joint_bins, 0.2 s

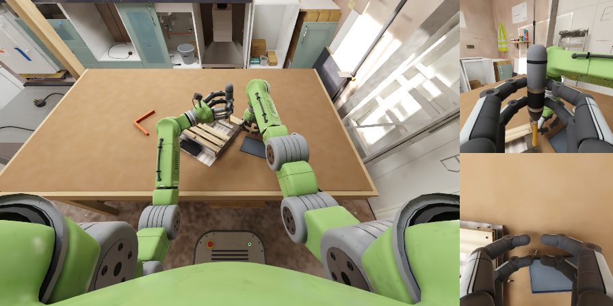R joints -9 33 48 12 35 -112 159, 651 -115 780, 3 -1 -100, -40 -91 0, 13, tips 18 -16 131, 18 14 131, -18 13 131, -18 -13 131. L joints 2 -16 60 66 97 -69 43, 620 7 1000, 57 -82 0, -82 -57 0, 23, tips 18 19 146, 18 -20 146, -18 -20 146, -18 19 145. Torso joints 601. Base. Head 0 58. Camera 104 0 1433, 53 0 -85, 0 -100 0

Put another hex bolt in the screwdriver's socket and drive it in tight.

128 129 123 131 127 129 129 18 128 128 126 128 126 126 128 125 126 128 131 126 128 127 130 125 129 128 126 17 128 128 128 128 128 128 128 128 128 128 128 128 129 128 128 128 128 128
